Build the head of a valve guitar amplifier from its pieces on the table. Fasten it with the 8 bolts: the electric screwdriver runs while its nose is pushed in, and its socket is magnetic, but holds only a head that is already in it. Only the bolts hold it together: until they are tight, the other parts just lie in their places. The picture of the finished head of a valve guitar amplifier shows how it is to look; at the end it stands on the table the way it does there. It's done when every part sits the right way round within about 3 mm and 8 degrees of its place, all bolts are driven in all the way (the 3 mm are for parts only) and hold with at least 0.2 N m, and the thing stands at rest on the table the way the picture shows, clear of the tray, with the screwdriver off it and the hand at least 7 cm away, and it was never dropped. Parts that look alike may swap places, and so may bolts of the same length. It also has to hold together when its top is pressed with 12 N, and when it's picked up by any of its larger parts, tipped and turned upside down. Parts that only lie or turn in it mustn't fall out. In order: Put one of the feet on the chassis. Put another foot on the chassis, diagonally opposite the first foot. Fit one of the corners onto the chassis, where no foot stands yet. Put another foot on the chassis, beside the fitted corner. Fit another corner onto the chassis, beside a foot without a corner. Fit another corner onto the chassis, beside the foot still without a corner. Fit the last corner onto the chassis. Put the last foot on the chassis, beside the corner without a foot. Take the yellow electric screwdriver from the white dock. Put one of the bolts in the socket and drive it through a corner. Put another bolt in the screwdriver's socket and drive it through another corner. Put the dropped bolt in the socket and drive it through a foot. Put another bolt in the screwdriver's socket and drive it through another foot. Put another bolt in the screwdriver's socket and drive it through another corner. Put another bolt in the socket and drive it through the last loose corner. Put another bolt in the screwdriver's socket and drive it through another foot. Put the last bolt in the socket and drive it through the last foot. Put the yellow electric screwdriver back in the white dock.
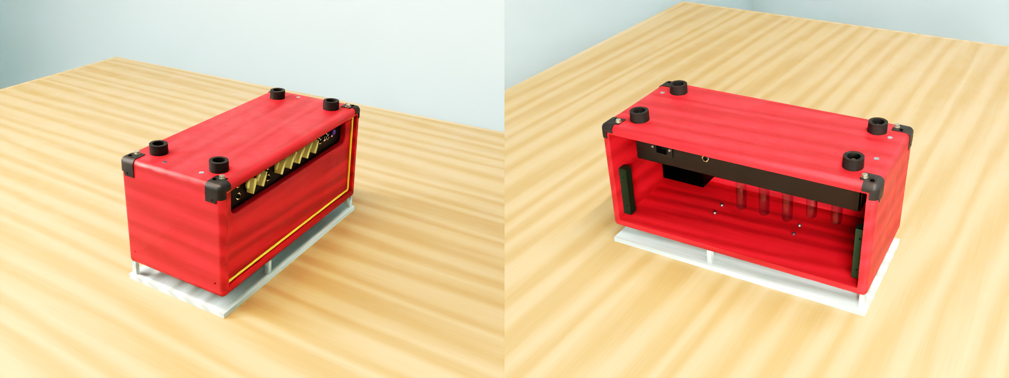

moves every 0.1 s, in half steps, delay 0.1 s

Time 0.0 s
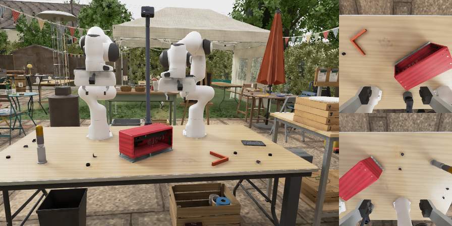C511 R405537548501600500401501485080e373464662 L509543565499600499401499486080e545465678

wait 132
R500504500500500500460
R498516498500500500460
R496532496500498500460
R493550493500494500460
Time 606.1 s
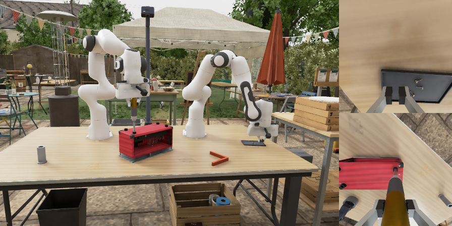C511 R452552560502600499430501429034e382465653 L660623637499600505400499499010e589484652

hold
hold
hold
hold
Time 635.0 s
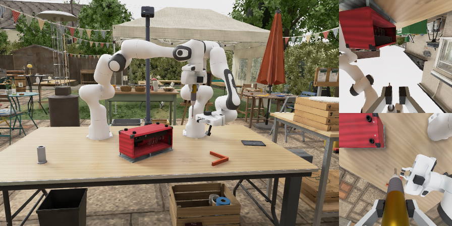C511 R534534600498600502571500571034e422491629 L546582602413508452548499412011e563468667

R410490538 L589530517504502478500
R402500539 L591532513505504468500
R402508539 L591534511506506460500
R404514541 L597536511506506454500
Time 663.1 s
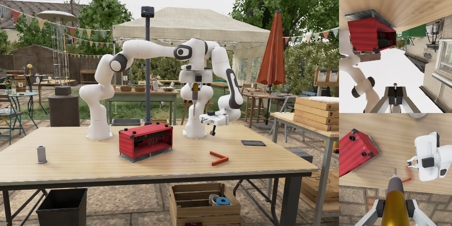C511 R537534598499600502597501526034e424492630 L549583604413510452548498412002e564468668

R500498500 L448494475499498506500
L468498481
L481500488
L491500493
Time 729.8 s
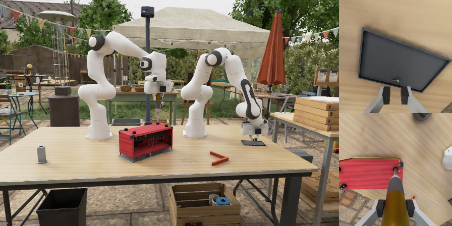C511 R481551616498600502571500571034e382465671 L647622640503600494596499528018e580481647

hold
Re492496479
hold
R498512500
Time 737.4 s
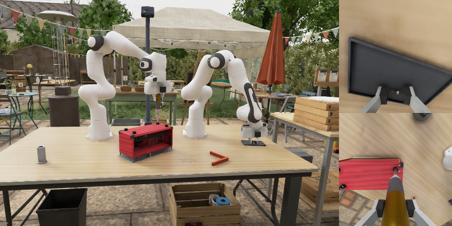C511 R481552616498600502571500571034e381465668 L648628642503600495596499529025e584485645

L500486498500520500500
L498492498502536498497
L498496500502548496500
L498498500502556496500
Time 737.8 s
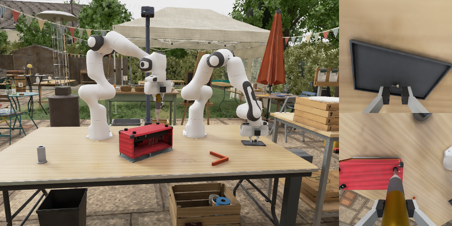C511 R481552616498600502571500571034e381465668 L648625642503600495599498515019e583483647

L500498500502560496500
L500498500502562496497
L500498500502562496509
L500498502502560496497
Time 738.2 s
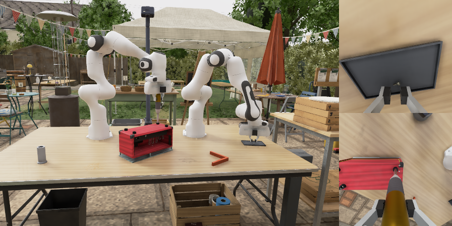C511 R481552616498600502571500571034e381465668 L648625642504600495595495470016e583482649

L500498500502560496500
L500498500502560496500
L500498498502560496497
L498498498504560496500
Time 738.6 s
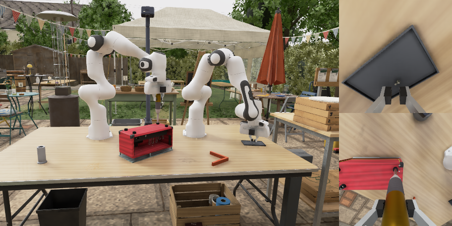C511 R481552616498600502571500571034e381465668 L648624642504600495571494430013e585481652

L498498500504560496500
L500498500502562496500
L500498500502562496500
L500498498504560498500
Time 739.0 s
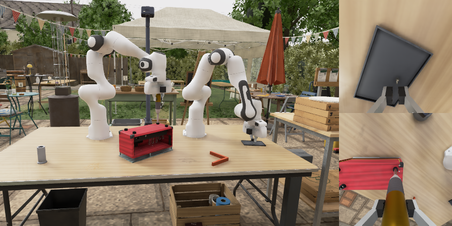C511 R481552616498600502571500571034e381465668 L648624642505600496531494405009e586480655

L500498498504560498500
L500498500502560498500
L500496500502560496500
L500496500502560496500
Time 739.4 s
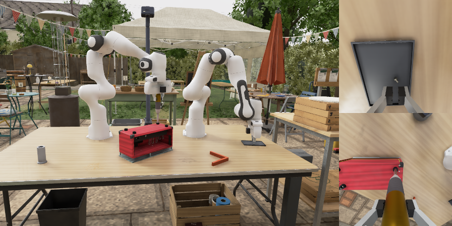C511 R481552616498600502571500571034e381465668 L648623641505600496485497401009e587480657

L500498498504560498500
L500498500504560498500
L498496500504562498500
L498496500504560498500
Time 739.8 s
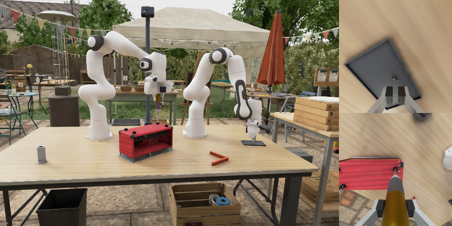C511 R481552616498600502571500571034e381465668 L648623640505600497442500419009e587479660

L500498498504560498500
L500500498502560498500
L500500500502560498500
L498498502504560498500
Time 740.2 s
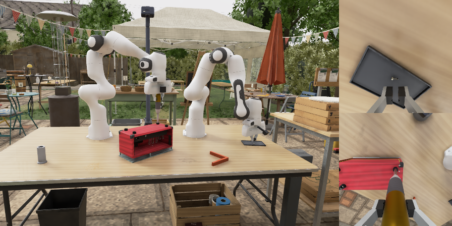C511 R481552616498600502571500571034e381465668 L648622640505600497411503454009e588478662

L498498500504562500500
L500498498504562500500
L500498498504560500500
L498498498504560498500
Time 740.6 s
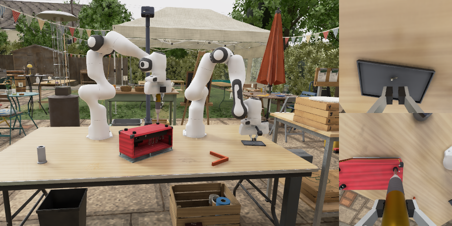C511 R481552616498600502571500571034e381465668 L647622640505600498400505500009e589478665

L498498500504560498500
L498498500504560500500
L500498500504560500500
L500498498504560500500
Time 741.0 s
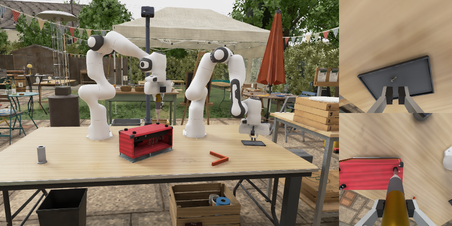C511 R481552616498600502571500571034e381465668 L647622640505600500411504545009e590477667

L500498500504560500500
L500496500504560500500
L500496500504556500500
L500498498504550500500
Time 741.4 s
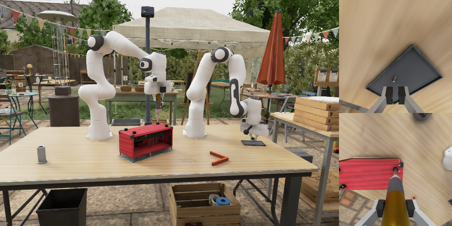C511 R481552616498600502571500571034e381465668 L646621640505600501441502581009e591477670

L498498498504540500500
L498498498502528500500
L500504498500514500500
L500512500
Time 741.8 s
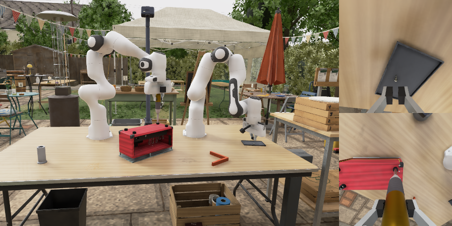C511 R481552616498600502571500571034e381465668 L646620639506600502469500595009e591477672

L500512502
L500506500500500500500
hold
hold
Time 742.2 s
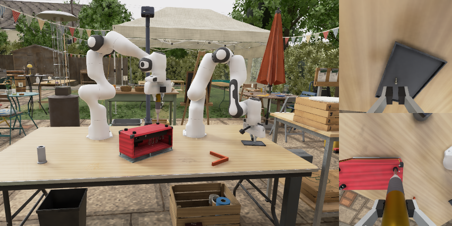C511 R481552616498600502571500571034e381465668 L646622639506600502471500596009e592478671

hold
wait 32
L500508502
L498518502500502500500
L498524502
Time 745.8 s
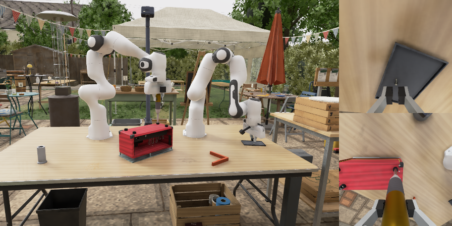C511 R481552616498600502571500571034e381465668 L646623640505600502471500596009e593478671

L500520502
L500516502
L498510498
L498508498
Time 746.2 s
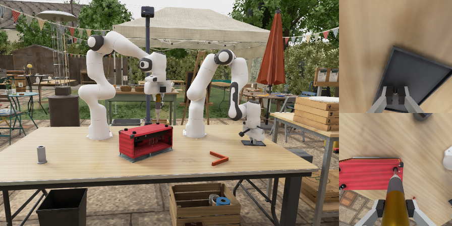C511 R481552616498600502571500571034e381465668 L646627640506600502472500596009e596481669

hold
L502502500
hold
hold
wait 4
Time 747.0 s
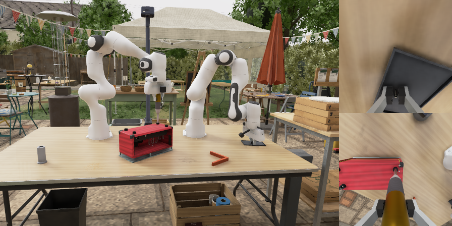C511 R481552616498600502571500571034e381465668 L646628640506600502472500596009e597482668

L498504500
L498504500500500500497
hold
hold
L500504500500500500497
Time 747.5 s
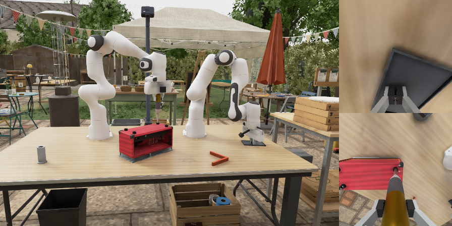C511 R481552616498600502571500571034e381465668 L646628640506600502472500596003e597482668

hold
R498510500
L500504500500500500508
hold
hold
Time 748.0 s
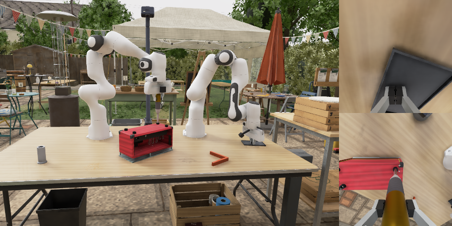C511 R481552616498600502571500571034e381465669 L646629640506600502472500596002e597482668

hold
hold
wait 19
R498506500 L500498500
R498496500 L500486500
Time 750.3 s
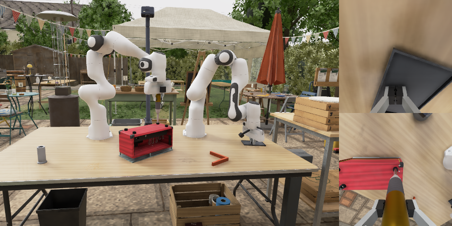C511 R481552616498600502571500571034e381465669 L646628640506600502472500596002e597482668

R502480498 L498468498
R510462497 L489452489500496502500
R525446490498496500500 L470448473499486508500
R550442485500488500500 L450452453500472516500
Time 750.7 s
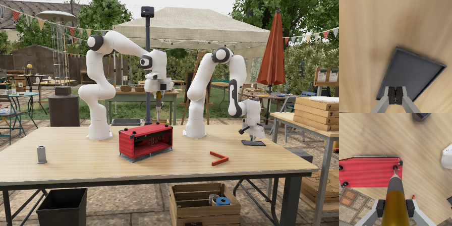C511 R483547615499600502571500571034e380465669 L644621638505600502469500595002e592478671

R568450478500482500500 L439460442500458524500
R581458472500478500500 L439470444501450528500
R585464470500474500500 L442478450505446533500
R587474470500472500500 L442480452507444533500
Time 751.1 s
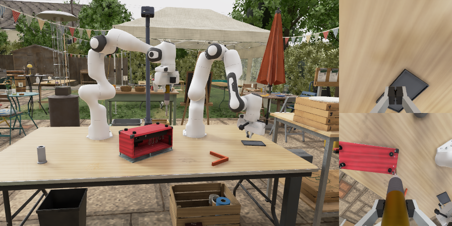C511 R498536610498600501560501580034e388466659 L632613627487599501441491580002e582473672

R591476473500474498500 L444478454509444533500
R591476473500474498500 L444480456513446533500
R591476473500474498500 L442482458517446534500
R593476475500474500500 L442482458521448534500
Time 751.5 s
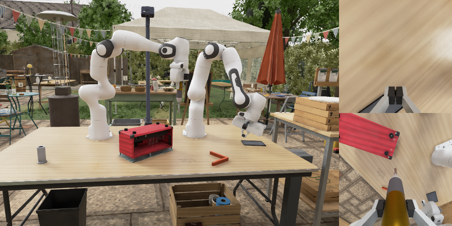C511 R517531604498600501542500591034e402473642 L620609617464593499418469548002e579472670

R589480474500476500500 L443480462523448534500
R579488475500482498500 L441480468525450533500
R560500480500490498500 L439478470527452533500
R539516488498496500500 L438478472531454535500
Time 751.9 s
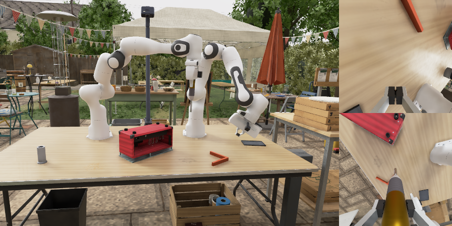C511 R535528599498600501527500596034e420488632 L607605609444583497417444508002e579472668

R520522496498498500500 L438476472535456535500
R508518501 L438476476537458534500
R500510502 L440476480539460534500
R498504502 L437478482541462534500
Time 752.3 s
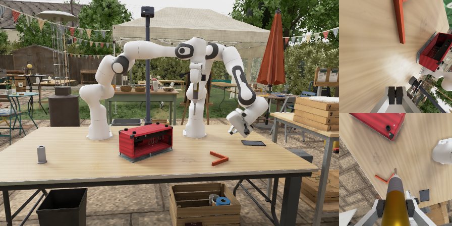C511 R539533598497600500526500597034e426494630 L594600604427568496437430466002e580473666

L433478484543466534500
R500500500 L431478487545468534500
L433474490547470535500
L434472492547474535500
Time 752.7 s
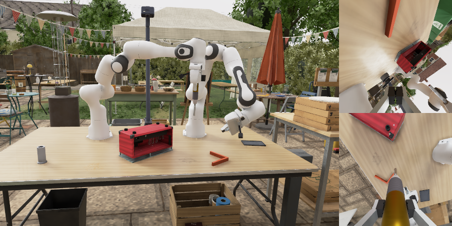C511 R538533598498600500526500597034e425493630 L580595601413550494468436431002e581474664

L436472492549478535500
L438474494551480537500
L434474496553484537500
L426470495553486535500
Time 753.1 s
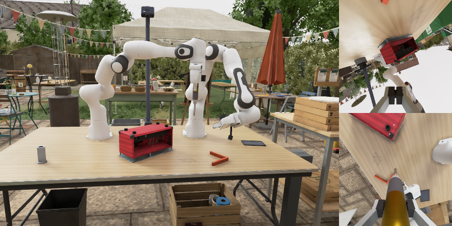C511 R538533598498600500526500597034e425493630 L566589600404528494495462408002e581475662

L418468494549490533500
L414470492540494526500
L418478492528496519500
L430486495515498509500
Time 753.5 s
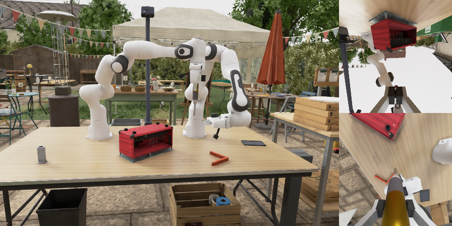C511 R538533598498600500526500597034e425493630 L548583598401509494506495400002e580475659

L448494499506498505500e486494503
L468498501
L484500500
L492500501
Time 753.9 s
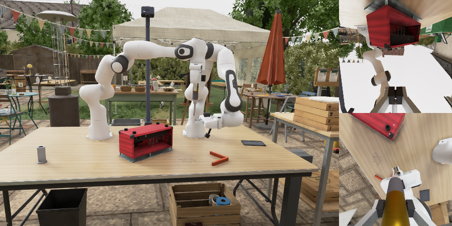C511 R538533598498600500526500597034e425493630 L539581598400506493507500400002e576474659

L496500502
hold
hold
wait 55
R500506500
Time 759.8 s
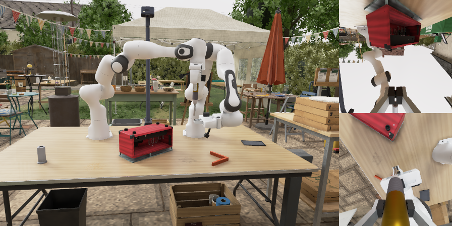C511 R538533598498600500526500597034e425493630 L538581598400506493507500400002e576474659

R500514498
R500518498
R500516498
R500512500
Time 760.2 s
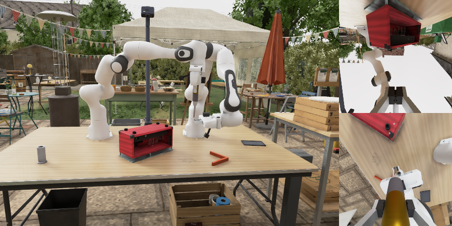C511 R538537598498600500526500597034e425493630 L538581598400506493507500400002e576474659

R498508500
R498506502
R500504500
R502504500
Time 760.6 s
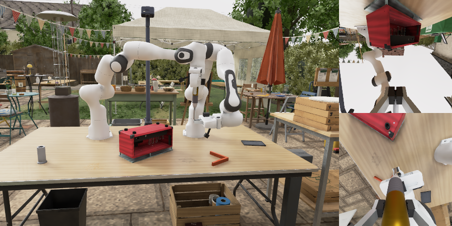C511 R538539598498600500526500597034e424493630 L538582598400506493507500400002e576474659

R502508500
R500510502
R500514502
R498512500 L498496500500500500508
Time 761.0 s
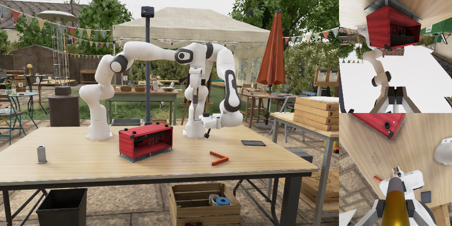C511 R538539598498600500526501597034e424493630 L538582598400507493507500400003e576474659

hold
hold
hold
hold
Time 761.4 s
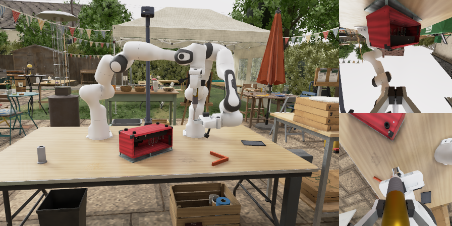C511 R538540598498600500526500597034e424492629 L538582598400507493507500400002e575474659

R500506500
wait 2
R502506500
hold
R500506500
L500498500
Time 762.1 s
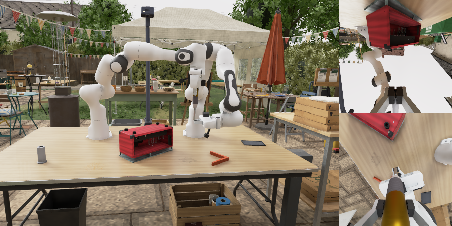C511 R539540598498600500526500597034e425493629 L538582598400507493507500400002e575474659

R498502500
R500498500
R500498500
R500500500
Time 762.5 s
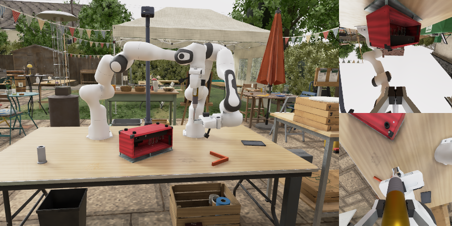C511 R538540598498600500526500597034e424493629 L538581598400506493507500400002e575474659

hold
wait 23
L500500500500500500515
L500500500500500500512
hold
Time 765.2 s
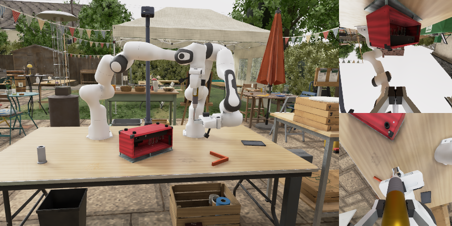C511 R538540598498600500526500597034e424493629 L538582598400507493507500400002e575474659

hold
hold
hold
R500490500 L506500499
R498480500 L518500500
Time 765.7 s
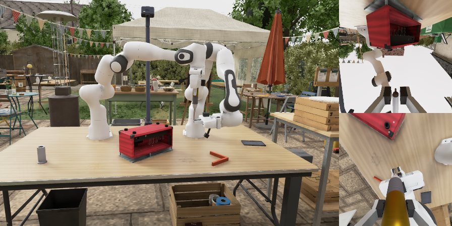C511 R538540598498600500526500597034e424493629 L538581598400507493507500400014e575474659

R490470499 L534500501
R478460502 L548498503500500496500
R453462504 L566490500501500486500
R429476509 L582482500501500470500
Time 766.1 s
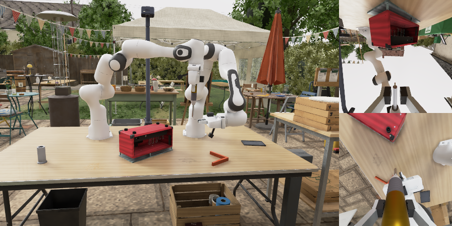C511 R535533598498600500526500597034e422490630 L546581599401509493507500400014e577474660

R409494507 L590478501502500454500
R403504507 L591478499503500444500
R403510505 L587478496504502440500
R407514505 L585476498504502438500
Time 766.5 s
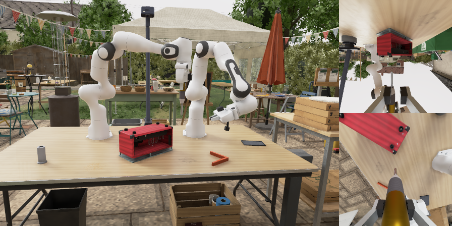C511 R516533600498600500526500597034e405476637 L566577599409542493507500400014e567468668

R415520504 L585474498502500436500
R425528507 L585474498502500436500
R441534506 L587474498504502436500
R466532503 L589474498504502436500
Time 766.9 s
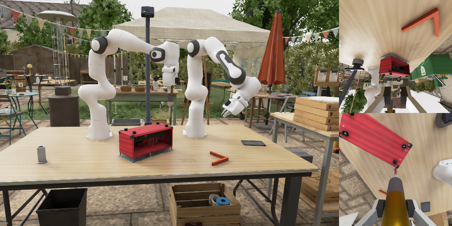C511 R499539601498600500526500597034e393468650 L584571598437577495507499400014e553465677

R488524499 L588476500502500436500e446500517
R498518500 L586478500502500436500
R502510500 L583478498504500442500
R502506502 L577478495503500450500
